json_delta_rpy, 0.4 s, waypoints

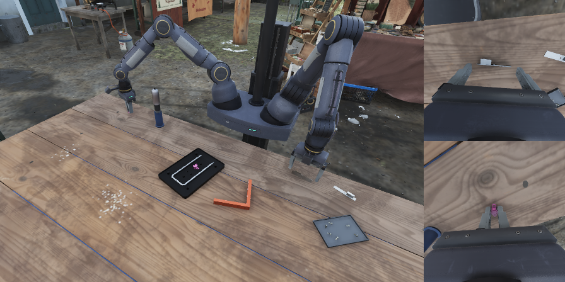R 336 -614 789, 0 0 -100, -34 -94 0, 15. L 343 346 798, 0 0 -100, 18 98 0, 102. Base. Camera 1104 316 1474, -69 -36 -63, -48 88 2

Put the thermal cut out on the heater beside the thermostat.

{"right": {"position": {"x": 36.3, "y": 48.6, "z": 38.3}, "rotation": {"roll": 0.5, "pitch": -0.1, "yaw": 9.0}, "grip": 0.00}, "left": {"position": {"x": 0.1, "y": 0.2, "z": -0.1}, "rotation": {"roll": -0.1, "pitch": 0.0, "yaw": 0.0}}, "base": {"forward": 0.0, "left": 0.7, "turn_left": 0.0}}
